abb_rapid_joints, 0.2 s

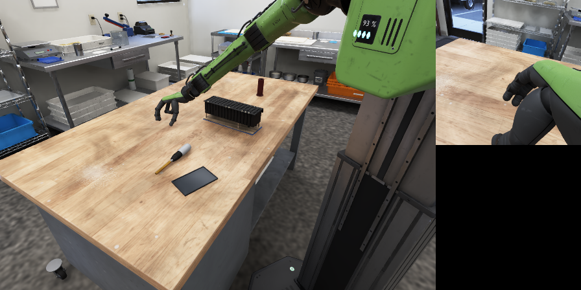R joints -32 64 61 6 116, 332 -664 147, 43 17 -88, 57 -81 12, 52, tips 15 14 124, 24 80 125, 6 81 125, -10 40 66. Torso joints 843. Base. Camera 512 258 606, -35 -77 -54, -91 42 0
MoveAbsJ [-32.1,64.1,61.0,6.1,115.8], vmax, fine, tool0;
g_MoveTo 51.9;
Set_thumb [14.9,13.5,124.3];
Set_index [23.8,80.0,125.1];
Set_middle [5.9,80.8,124.9];
Set_ring [-10.3,40.2,65.7];
Set_torso [843.3];
Set_base [0.0,0.0,0.0];

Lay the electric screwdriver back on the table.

Stop;
